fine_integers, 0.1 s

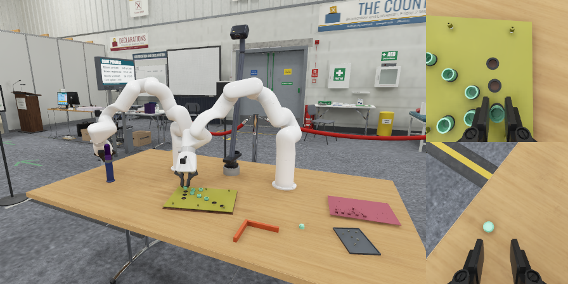R 260 -766 73, -48 -28 -83, -56 83 4, 34. L 368 -95 62, 53 20 -82, 35 -94 0, 19. Camera 1371 569 547, -87 -44 -23, -45 89 -1
26017,-76617,7341,7658,-24429,1798,3377,36813,-9500,6174,-28514,-5152,-8912,1858

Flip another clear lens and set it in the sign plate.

25730,-77707,6129,7610,-24316,2272,3376,36813,-9502,6170,-28511,-5153,-8909,986
